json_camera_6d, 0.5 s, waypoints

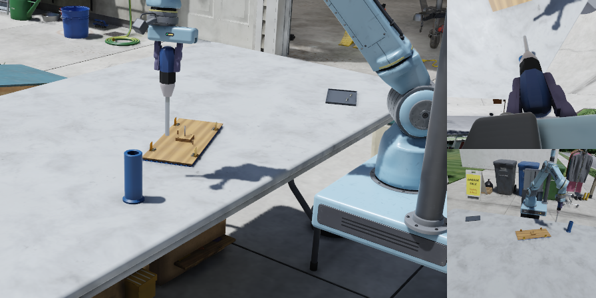R -140 -187 1568, -8 98 21, 97 12 -21, 33. Base. Camera 680, 4 -93 -37
{"arm": {"position": [-0.140, -0.187, 1.568], "rotation": [0.229, -0.185, 0.956, 0.970, 0.122, -0.209], "gripper": 0.033}, "base": [0.000, 0.000, 0.000]}

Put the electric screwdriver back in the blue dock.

{"arm": {"position": [-0.196, -0.169, 1.431], "rotation": [-0.299, -0.195, 0.934, 0.954, -0.080, 0.289], "gripper": 0.023}, "base": [0.000, 0.000, 0.000]}
